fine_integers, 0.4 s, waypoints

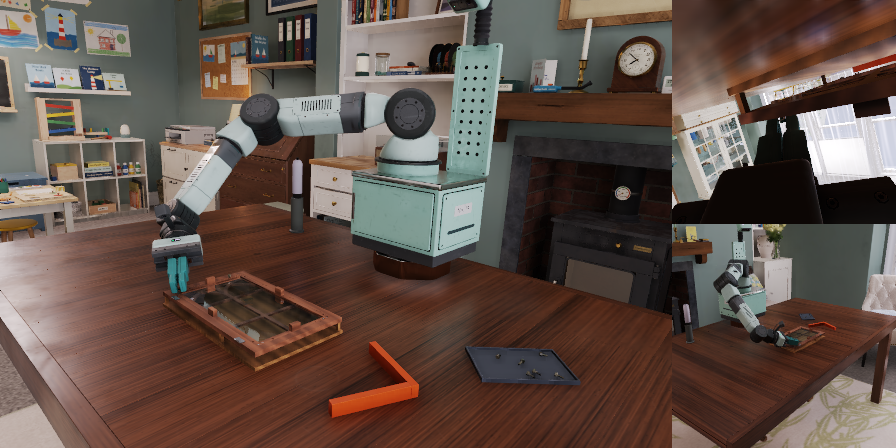R 551 -156 52, 45 82 -34, -85 51 11, 6. Camera 949 649 395, -70 -67 -25, -70 71 3
55068,-15570,5174,-9195,17806,7862,582

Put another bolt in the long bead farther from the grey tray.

55067,-15574,5145,-9187,17764,7867,2082
